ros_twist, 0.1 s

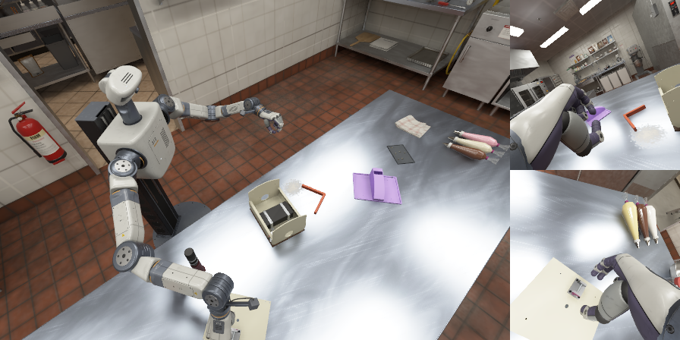R 546 -667 126, 3 22 -98, -6 -97 -22, 58, tips 15 10 124, 23 83 125, 6 84 125, -10 40 66, -22 39 59. L 657 200 227, 43 -51 -75, -68 36 -64, 3, tips 17 -34 107, 18 -60 108, 6 -43 74, -10 -40 66, -21 -39 59. Base. Camera 704 -792 1075, -12 65 -75, 99 11 -7

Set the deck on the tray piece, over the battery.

right_twist: {linear: {x: -0.008, y: -0.015, z: -0.103}, angular: {x: -0.09, y: 0.06, z: -0.09}}
right_gripper: {position: 0.058}
right_thumb: {thumb_x: 0.000, thumb_y: 0.000, thumb_z: 0.000}
right_index: {index_x: 0.000, index_y: 0.000, index_z: 0.000}
right_middle: {middle_x: 0.000, middle_y: 0.000, middle_z: 0.000}
right_ring: {ring_x: 0.000, ring_y: 0.000, ring_z: 0.000}
right_little: {little_x: 0.000, little_y: 0.000, little_z: 0.000}
left_twist: {linear: {x: 0.000, y: 0.000, z: 0.000}, angular: {x: 0.00, y: 0.00, z: 0.00}}
left_gripper: {position: 0.003}
left_thumb: {thumb_x: 0.000, thumb_y: 0.000, thumb_z: 0.000}
left_index: {index_x: 0.000, index_y: 0.000, index_z: 0.000}
left_middle: {middle_x: 0.000, middle_y: 0.000, middle_z: 0.000}
left_ring: {ring_x: 0.000, ring_y: 0.000, ring_z: 0.000}
left_little: {little_x: 0.000, little_y: 0.000, little_z: 0.000}
cmd_vel: {linear: {x: 0.000, y: 0.000}, angular: {z: 0.00}}
